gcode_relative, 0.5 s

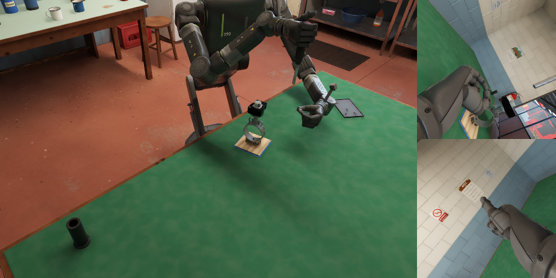R 608 88 472, 58 81 8, 80 -59 12, 0, tips 67 94 80, 22 43 72, 5 39 69, -11 38 69, -29 47 73. L 609 60 150, -10 -96 25, -99 11 2, 0, tips 17 -40 106, 19 -53 108, 7 -44 68, -10 -42 61, -22 -40 55. Base. Camera 1429 -578 835, -73 24 -64, 31 95 0

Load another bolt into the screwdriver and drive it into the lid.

T1 G91 G1 X5.1 Y8.8 Z-14.1 A0.2 B-0.2 C2.5 S0.0
T2 M100 (thumb) 1.0 0.7 0.7
